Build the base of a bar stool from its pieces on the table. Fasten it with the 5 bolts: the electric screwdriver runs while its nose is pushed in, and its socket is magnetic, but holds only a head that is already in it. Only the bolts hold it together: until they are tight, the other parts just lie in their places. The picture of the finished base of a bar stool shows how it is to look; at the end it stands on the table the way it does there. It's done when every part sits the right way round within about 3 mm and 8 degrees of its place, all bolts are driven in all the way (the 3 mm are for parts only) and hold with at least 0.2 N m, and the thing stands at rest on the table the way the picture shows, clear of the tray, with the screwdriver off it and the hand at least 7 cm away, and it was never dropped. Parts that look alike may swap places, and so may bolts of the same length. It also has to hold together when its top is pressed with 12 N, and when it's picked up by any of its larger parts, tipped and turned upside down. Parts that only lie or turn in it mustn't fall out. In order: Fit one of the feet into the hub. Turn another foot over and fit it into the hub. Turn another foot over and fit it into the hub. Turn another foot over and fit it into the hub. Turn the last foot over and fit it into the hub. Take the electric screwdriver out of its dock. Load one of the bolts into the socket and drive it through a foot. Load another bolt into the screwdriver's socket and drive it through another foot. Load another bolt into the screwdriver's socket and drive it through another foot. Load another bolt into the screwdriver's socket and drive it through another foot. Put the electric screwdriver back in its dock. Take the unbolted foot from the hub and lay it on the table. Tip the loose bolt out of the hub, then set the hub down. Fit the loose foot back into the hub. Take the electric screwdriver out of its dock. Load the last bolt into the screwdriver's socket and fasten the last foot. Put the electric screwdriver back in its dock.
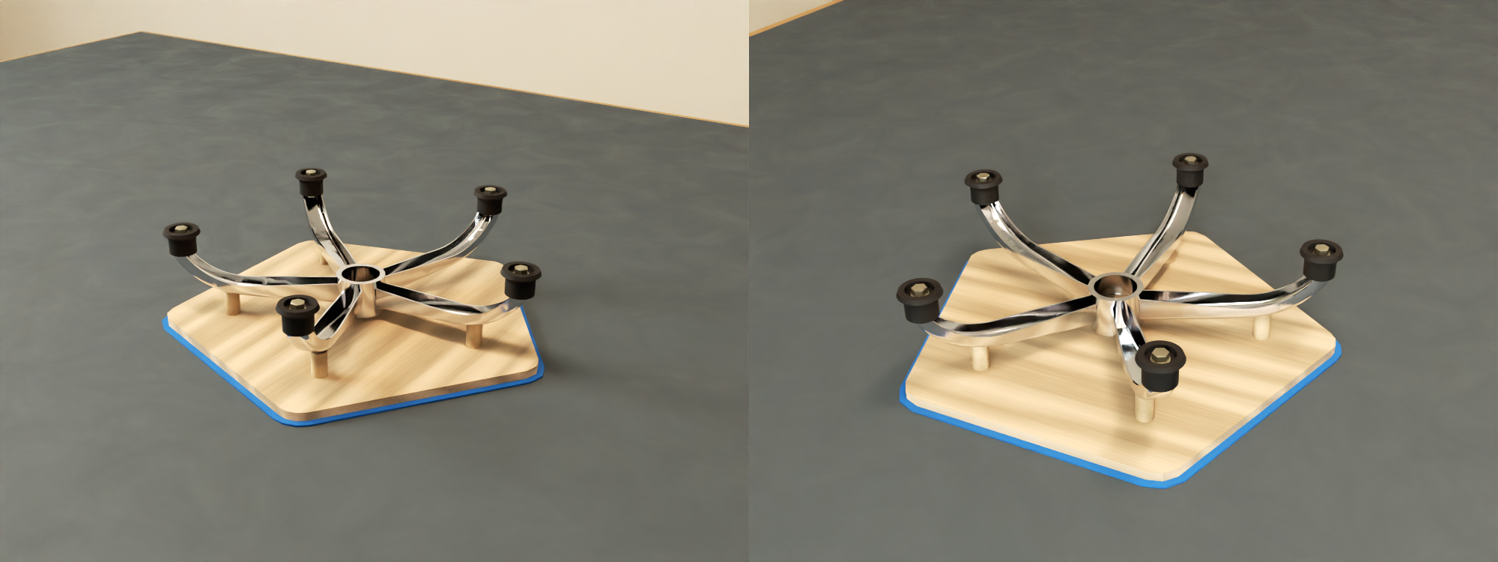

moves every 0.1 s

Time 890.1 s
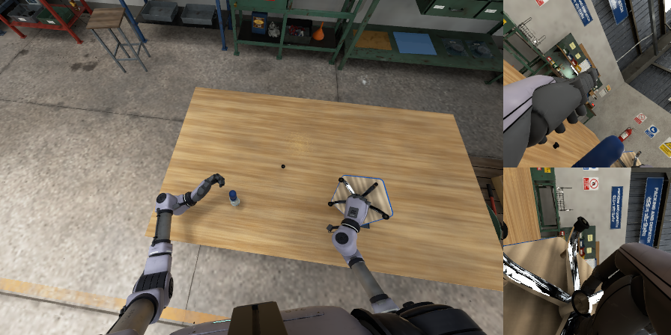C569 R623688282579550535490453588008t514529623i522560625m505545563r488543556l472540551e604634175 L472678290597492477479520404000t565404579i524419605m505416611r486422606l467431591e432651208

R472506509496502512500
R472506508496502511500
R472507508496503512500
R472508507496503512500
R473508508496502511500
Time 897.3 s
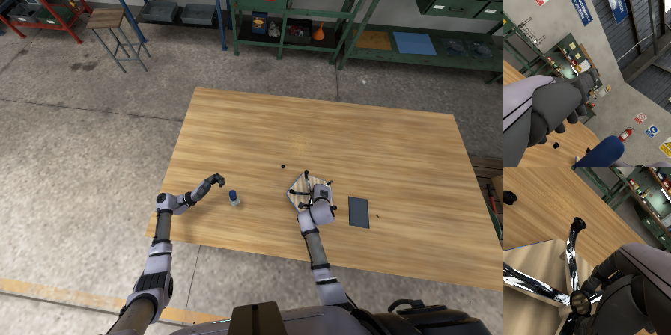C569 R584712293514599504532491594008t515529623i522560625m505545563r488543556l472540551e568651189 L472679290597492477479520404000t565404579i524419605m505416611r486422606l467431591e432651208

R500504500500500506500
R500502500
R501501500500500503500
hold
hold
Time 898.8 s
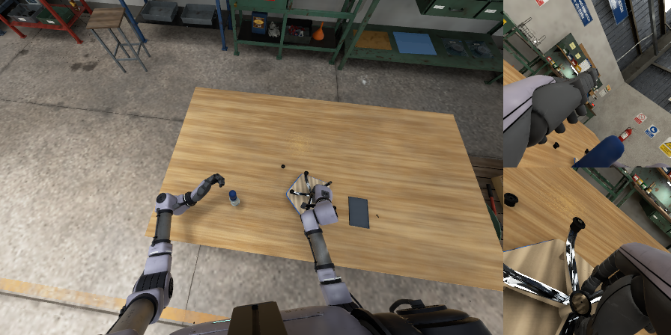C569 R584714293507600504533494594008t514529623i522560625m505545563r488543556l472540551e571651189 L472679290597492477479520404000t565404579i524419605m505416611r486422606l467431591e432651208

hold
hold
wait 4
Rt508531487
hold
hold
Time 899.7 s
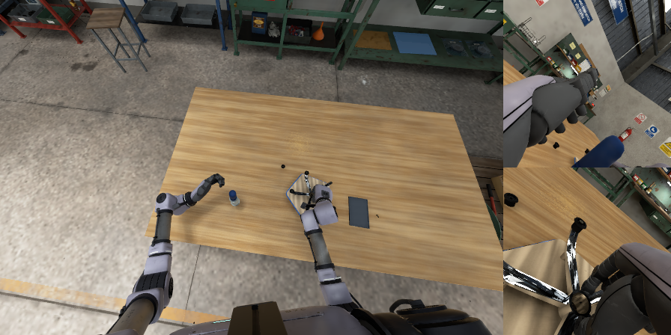C569 R584714293507600504533494594008t515529623i522560625m505545563r488543556l472540551e571651189 L472679290597492477479520404000t565404579i524419605m505416611r486422606l467431591e432651208

Rt507531487
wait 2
R499499500
R499501500
R499502500501501500500
R500502501
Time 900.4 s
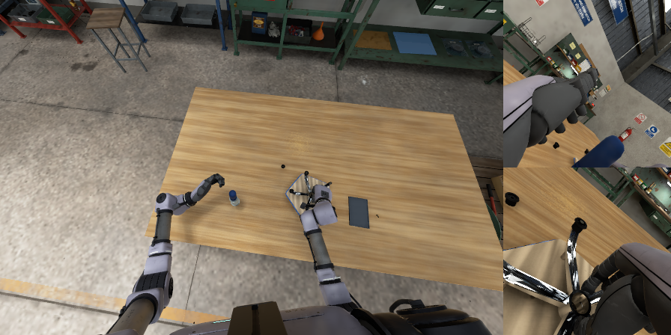C569 R583715293507600505533493594008t515529623i522560625m505545563r488543556l472540551e571651189 L472679290597492477479520404000t565404579i524419605m505416611r486422606l467431591e432651208

R500502501t506531487
R500502502
R500502501
R500502500
R500502500
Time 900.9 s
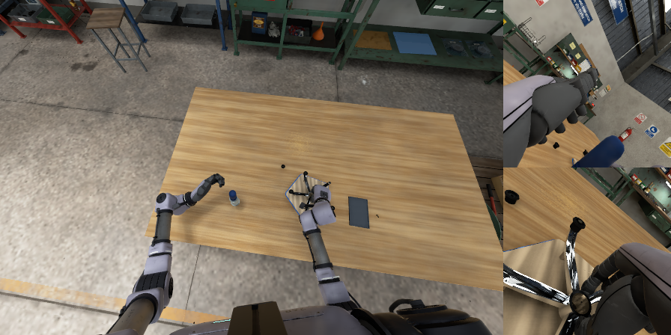C569 R583716294507600505533493594008t514529623i522560625m505545563r488543556l472540551e570651189 L472679290597492477479520404000t565404579i524419605m505416611r486422606l467431591e432651208

R500501500
R500500501
R500501501
hold
R500501500
R500499500
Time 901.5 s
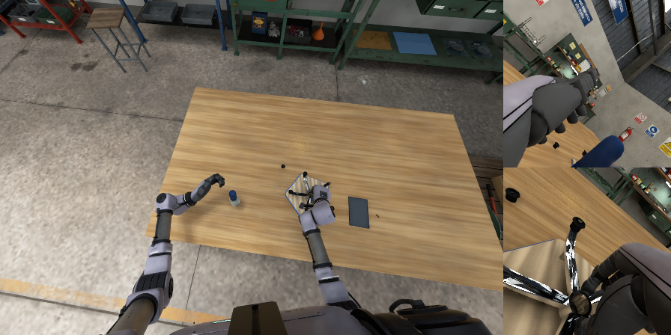C569 R583717294507600505533493594008t514529623i522560625m505545563r488543556l472540551e570651190 L472679290597492477479520404000t565404579i524419605m505416611r486422606l467431591e432651208

hold
hold
hold
hold
hold
hold
hold
hold
hold
hold
hold
Rt508531487
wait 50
R500500500
hold
R500501500t505523493i498476489
Rt501507499i499493498
R501500499t500499500i500501500
hold
hold
Rt500500499i500500499
Rt500497500i500502500
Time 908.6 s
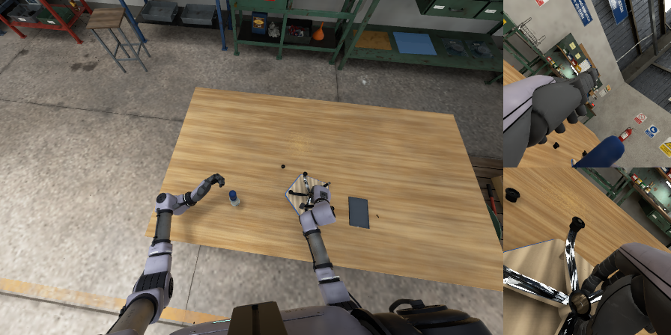C569 R583717293507600505533493594012t514527623i522563626m505545563r488543556l472540551e570651189 L472678290597492477479520404000t565404579i524419605m505416611r486422606l467431591e432651208

Rt500496500i500503500
Rt501495500i501505500m500500501r500500501l500500501
R501500500t501495500i501509499m500499505r500498505l500499504
R501500500t501494501i501510500m500499506r500499505l500499504
R502501500i500506500m500500506r500499505l500499505
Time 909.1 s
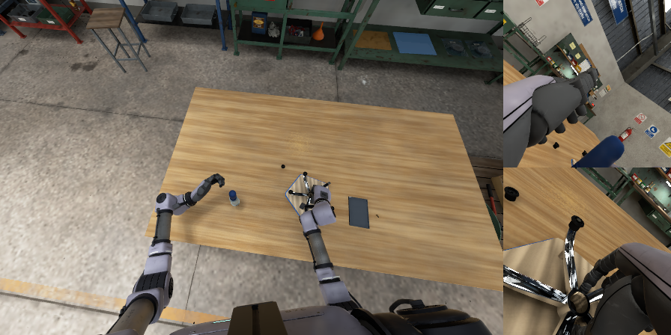C569 R584718293507600505533493594025t515519624i523574625m505544568r488541561l473539555e571651189 L472679290597492477479520404000t565404579i524419605m505416611r486422606l467431591e432651208

Rt500498501m500500506r500499505l500499504
Rm500500505r500499504l500499504
R500500499t500501500m500500504r500499503l500499502
Rm500500502l500499501
R500500500
hold
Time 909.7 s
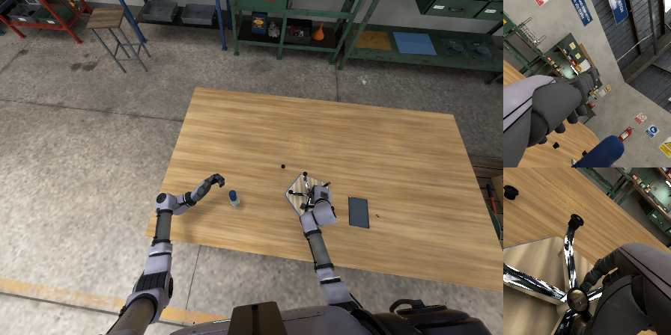C569 R584718293507600505533493594026t515518624i523575625m505544574r489540566l473537559e571651189 L472679290597492477479520404000t565404579i524419605m505416611r486422606l467431591e432651208

hold
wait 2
R500498500
R500496500
R500496500
R500496500
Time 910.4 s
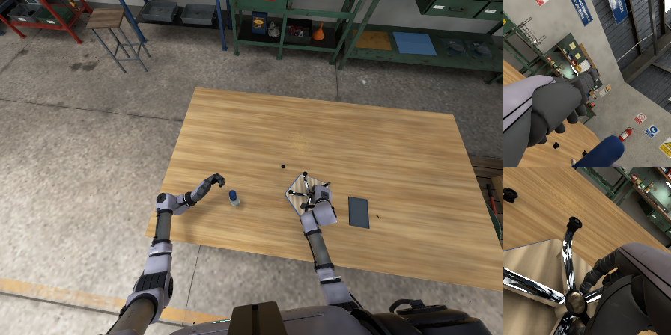C569 R584717293507600505533493594026t515518624i523575625m505544574r489540566l473537559e571651189 L472679290597492477479520404000t565404579i524419605m505416611r486422606l467431591e432651208

R500495500
R500495500
R500495500
R500495500
R500495500
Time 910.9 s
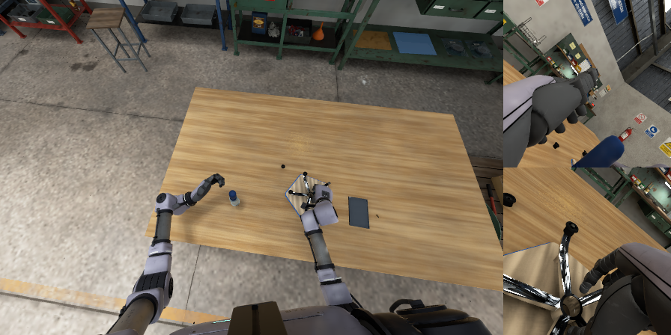C569 R584714293507600505533493594026t515518624i523575625m505544574r489540566l473537559e571651188 L472679290597492477479520404000t565404579i524419605m505416611r486422606l467431591e432651208

R500495500
R500495500
R500496500
R500498500
hold
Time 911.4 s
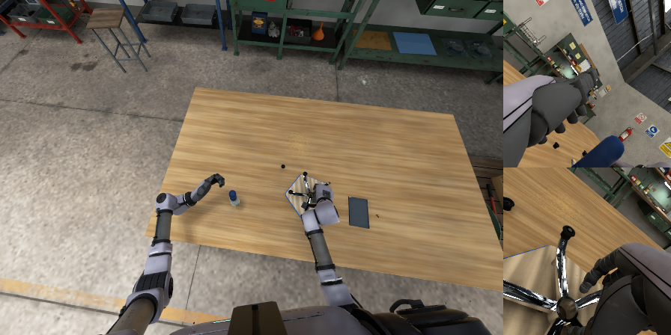C569 R584712293507600505534493594026t515518624i523575625m505544574r489540566l473537559e571650188 L472678290597492477479520404000t565404579i524419605m505416611r486422606l467431591e432651208

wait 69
R500499500
R501497500
R500492500
R499486501500499500500
R496481506500497500500
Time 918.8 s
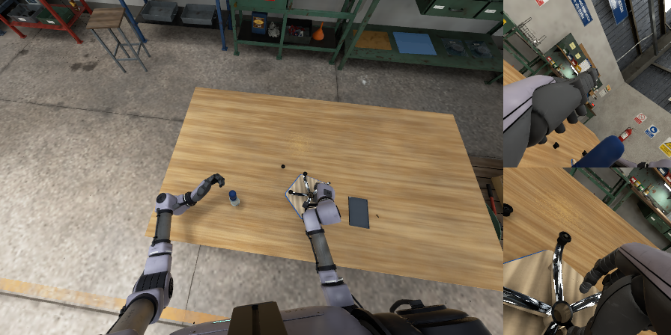C569 R584707294507600505533493594026t515518624i523575625m505544574r489540566l473537559e572650187 L472679290597492477479520404000t565404579i524419605m505416611r486422606l467431591e432651208

R493477513499495500500
R487476524499491501500t500503500i500497500
R481478533499487501500t500505500i500496500
R476481541499484501500t501516497i499486497m500500498r500500498l500500498
R474486546498482501500t502526493i498476493m500500497r500500497
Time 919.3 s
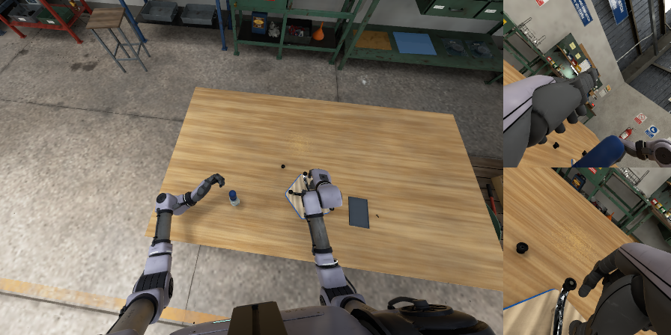C569 R574697309505600505512495599010t516529623i522565624m505544573r489540565l473537558e569653199 L472679289597492477479520404000t565404579i524419605m505416611r486422606l467431591e432651208

R474492548498482501500t499497500i500503501m500500501r500500501l500500501
R475500546498482501500m500500502
R476506544498482501500t499484504
R476510544499482501500
R477514543499482501500
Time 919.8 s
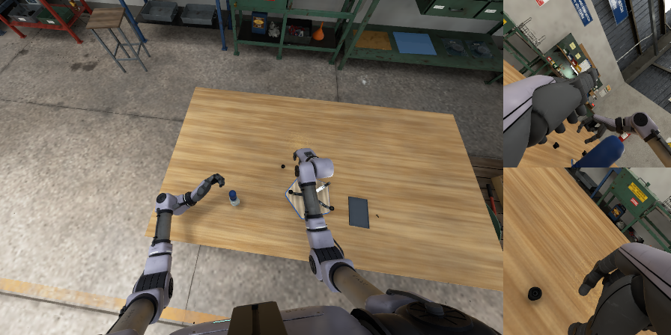C569 R561699334502600502478499598021t515521625i523571626m505544574r489540566l473537560e564653226 L472678290597492477479520404000t565404579i524419605m505416611r486422606l467431591e432651208

R478518541499483502500
R480519537499485502500
R482518532499487501500
R486514523500490500500
R492510514500494500500
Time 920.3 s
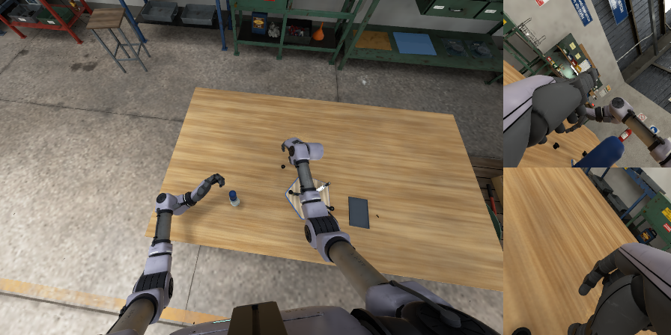C569 R552707350501600500455500590021t515521625i523571626m505544574r489540566l473537560e560646249 L472678290597492477479520404000t565404579i524419605m505416611r486422606l467431591e432651208

R496506506500497500500
R499503502
hold
hold
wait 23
R500501497
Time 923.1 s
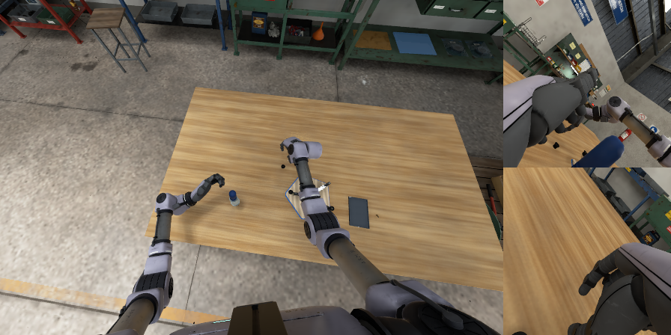C569 R551708351501600500454500589021t515521625i523571626m505544574r489540566l473537560e560644252 L472679290597492477479520404000t565404579i524419605m505416611r486422606l467431591e432651208

R500502492
R499505483
R497509473
R496512469
R496514472
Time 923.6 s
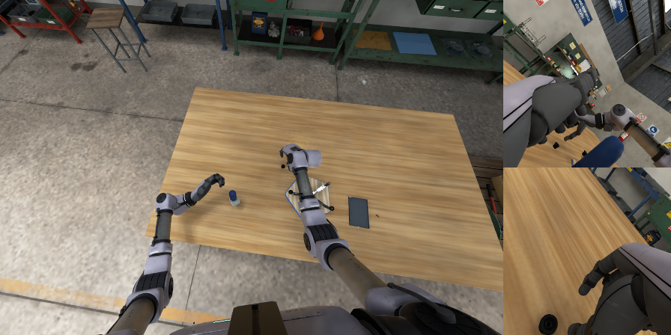C569 R550712341501600500454500589021t515521625i523571626m505544574r489540566l473537560e560649241 L472679290597492477479520404000t565404579i524419605m505416611r486422606l467431591e432651208

R497515480
R499517490
R500517497
R500512501
R500507501
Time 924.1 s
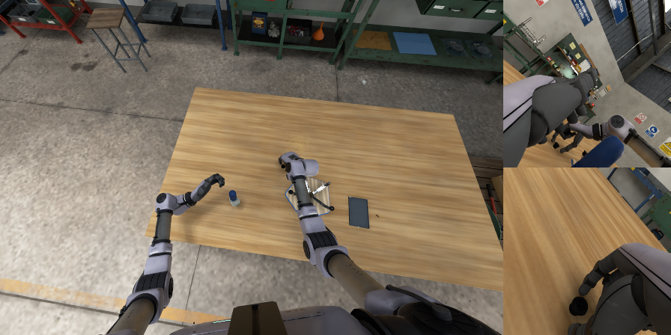C569 R550720336500600500454500589021t515521625i523571626m505544574r489540566l473537560e559650238 L472678290597492477479520404000t565404579i524419605m505416611r486422606l467431591e432651208

hold
hold
Rt500504500i500498500
Rt500508500i500495500
hold
Rt500508499i500494500
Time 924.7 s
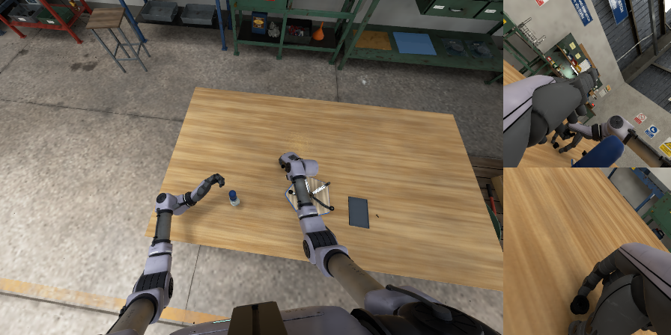C569 R550720335501600500454501589016t515524625i522567626m505544574r489540566l473537560e559650238 L472679290597492477479520404000t565404579i524419605m505416611r486422606l467431591e431651208

Rt500508499i500494500
Rt500508499i500494500
Rt500505500i499494500
Rt500499500i500498500
Rt501504499i500494498m500500499r500500499l500500499
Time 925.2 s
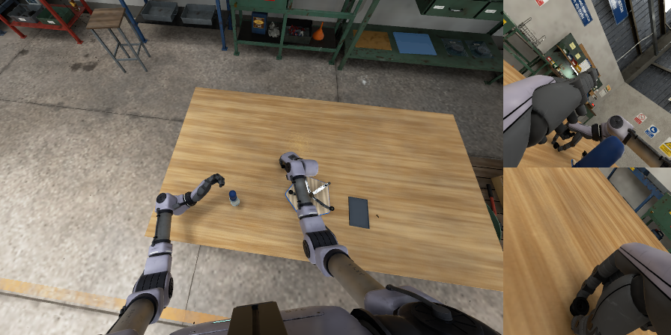C569 R550720336500600500454500589008t515530625i522563626m505544574r489540566l473537560e559650238 L472678290597492477479520404000t565404579i524419605m505416611r486422606l467431591e432651208

Rt501506498i500492497m500500497r500500497l500500497
Rt501508498
Rm500500497r500500497l500500497
Rm500500497r500500497l500500498
R500499500m500500497l500500498
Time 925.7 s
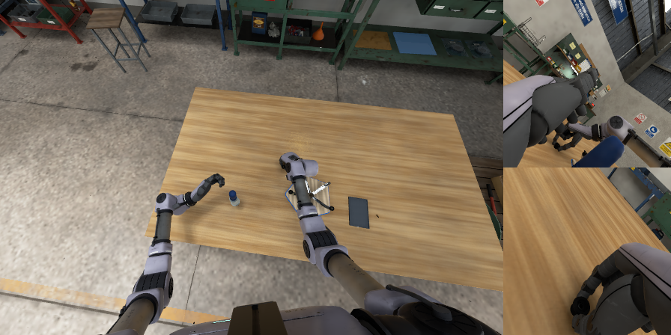C569 R550720336501600500454500589004t515532624i522560625m505544570r489540561l473537555e559650238 L472678290597492477479520404000t565404579i524419605m505416611r486422606l467431591e432651208

R500497500m500500497r500500497l500501498
R501491499m500500497r500501498
R503485499m500500497r500501498
R508478497500499500500r500501499l500501499
R514472495r500501499
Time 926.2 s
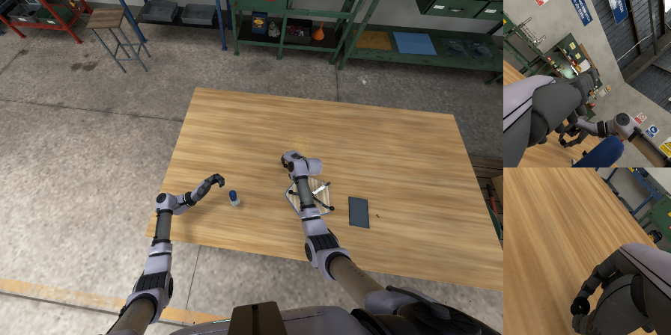C569 R552713335501600500454500589004t515532624i522560625m505544565r488541559l473539553e561651235 L472678290597492477479520404000t565404579i524419605m505416611r486422606l467431591e432651208

R523467490500498500500
R529464487500497501500
R533464486499496501500
R535464487499496500500
R537468486500496500500
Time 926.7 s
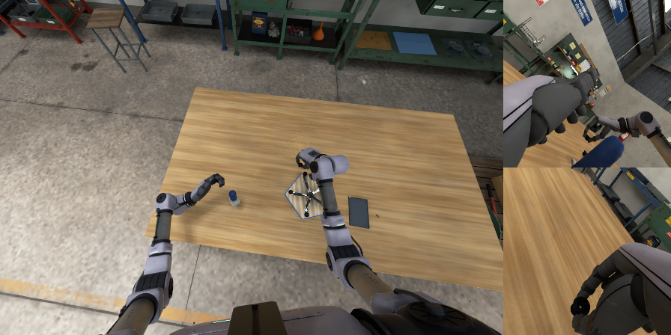C569 R568694328501600501449500586004t515533624i522560625m505544565r488542558l473539553e577651228 L472678290597492477479520404000t565404579i524419605m505416611r486422606l467431591e431651208

R539475483500496500500
R542482479499496500500
R543489479499496501500
R543500479500495501500
R543510480500495501500
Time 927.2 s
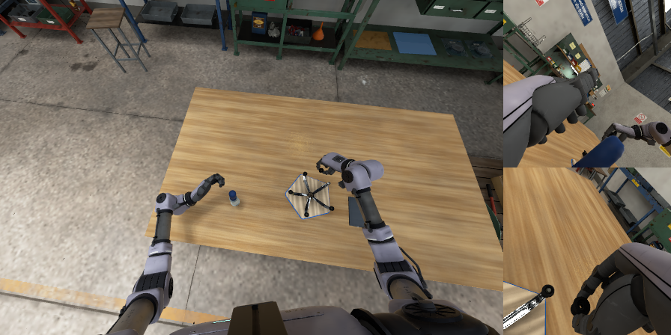C569 R590689317501600501442500581004t515533624i522560625m505544565r488542558l473539553e607642219 L472678290597492477479520404000t565404579i524419605m505416611r486422606l467431591e431651208

R542519480499496500500
R540524482500496500500
R531524486
R523522490500498500500
R512516494
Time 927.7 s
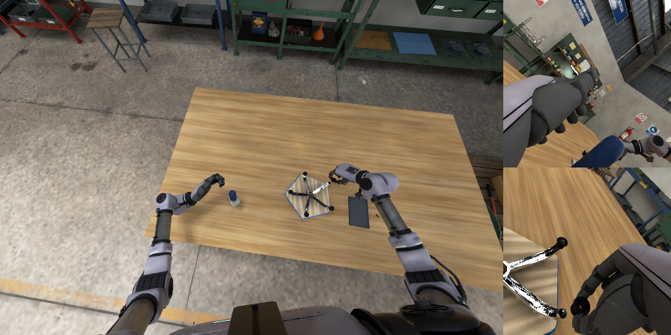C569 R607700310500600500438500578004t515533624i522560625m505544565r488542558l473539553e621632214 L472679290597492477479520404000t565404579i524419605m505416611r486422606l467431591e431651208

R506509498
hold
hold
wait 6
R500501500
hold
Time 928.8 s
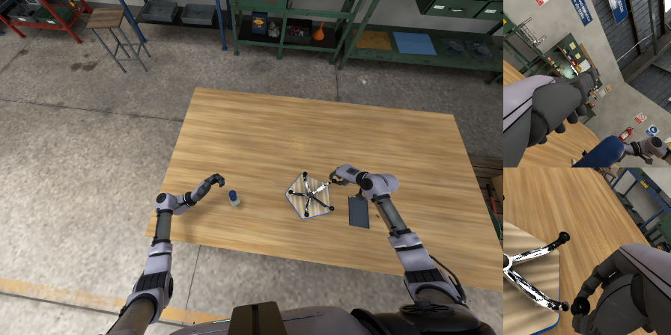C569 R607702309500600500438500578004t515533624i522560625m505544565r488542558l473539553e621632214 L472678290597492477479520404000t565404579i524419605m505416611r486422606l467431591e432651208

R500500500
hold
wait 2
R498502500500500502500
R496505500501500503500
R495507500501500504500
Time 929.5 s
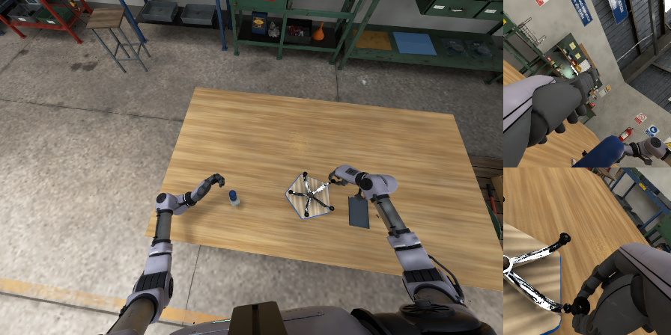C569 R606703309498600501438498578004t515533624i522560625m505544565r488542558l473539553e620632214 L472678290597492477479520404000t565404579i524419605m505416611r486422606l467431591e432651208

R494509500501500505500
R495508501
R498506500
R500504500
R500503500
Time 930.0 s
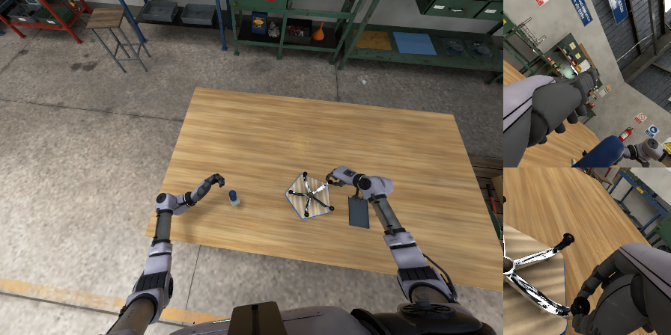C569 R605706310494600501438495578004t515533624i522560625m505544565r488542558l473539553e618634215 L472679290597492477479520404000t565404579i524419605m505416611r486422606l467431591e432651208

R500502500
R500501499
R501501498
hold
R500501500
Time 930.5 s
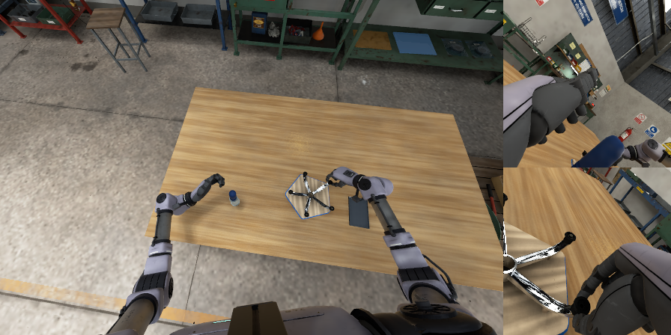C569 R605707309494600501438495578004t515533624i522560625m505544565r488542558l473539553e618634214 L472679290597492477479520404000t565404579i524419605m505416611r486422606l467431591e432651208

R499501501
R499501501
R499501501
hold
hold
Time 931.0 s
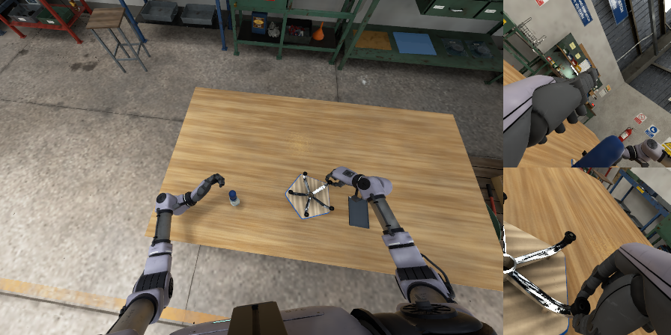C569 R605707309494600501438495578004t515533624i522560625m505544565r488542558l473539553e617635215 L472679290597492477479520404000t565404579i524419605m505416611r486422606l467431591e431651208

hold
hold
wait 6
R500501500
R500502500
R500503499t501506498
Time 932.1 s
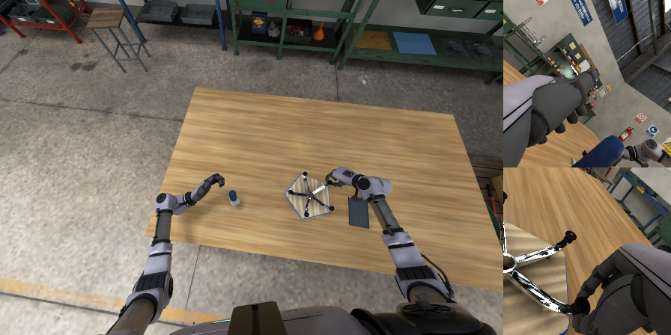C569 R605708309494600502438495578004t515533624i522559625m505544565r488542558l473539553e617635215 L472679290597492477479520404000t565404579i524419605m505416611r486422606l467431591e432651208

R500504499
R500505500t501505499i500496499
Rt501502500i500498500
Rt500499500i500501500
Rt500499500
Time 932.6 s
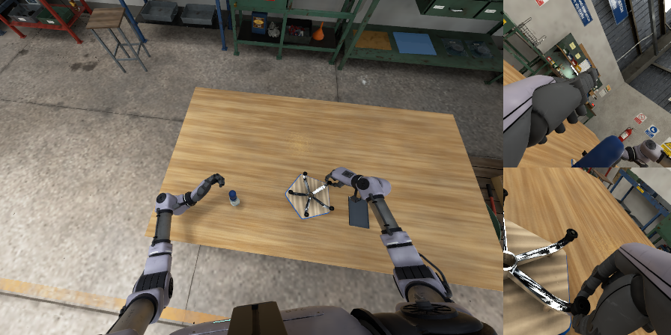C569 R605709309494600501438495578005t515532624i522560625m505544565r488542558l473539553e617635215 L472679290597492477479520404000t565404579i524419605m505416611r486422606l467431591e432651208

Rt500499500i500501500
Rt500499500i500501500
Rt500497500i500503500
Rt500493500i500507500m500500502r500499502l500499502
Rt501491500i501509500m500500505r500499505l500499504
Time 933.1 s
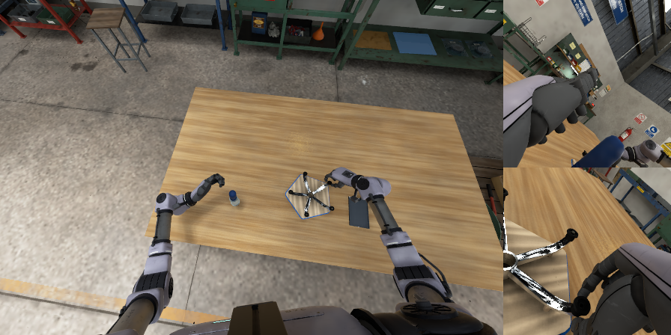C569 R605709309494600501438495578010t514528624i522564625m505544566r488542558l473539553e617635215 L472678290597492477479520404000t565404579i524419605m505416611r486422606l467431591e432651208

Rm500500506r500499505l500499504
Ri500504500m500500506r500499505l500499504
hold
Rr500500502
Rm500500501r500500501l500500501
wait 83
R500498500 L498500501498500500500
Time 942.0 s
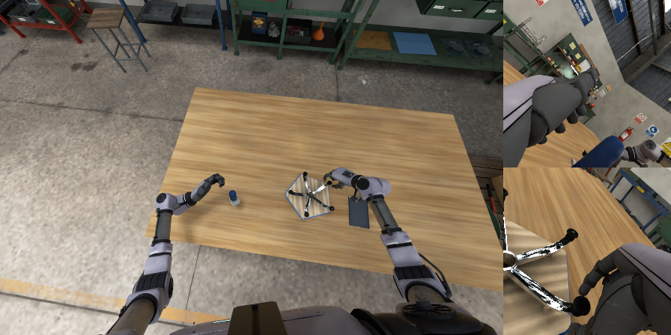C569 R605709309494600501438495578020t515522624i523571625m505544574r489540566l473537559e617635215 L472679290597492477479520404000t565404579i524419605m505416611r486422606l467431591e432651208

R500495501 L495501501497500500500
R499490502500501501500 L492502502495500500500
R496485504500503500500 L491502503494500500500
R490481509500506500500 L493501503495500500500
R484480515500509500500 L495501502496500500500
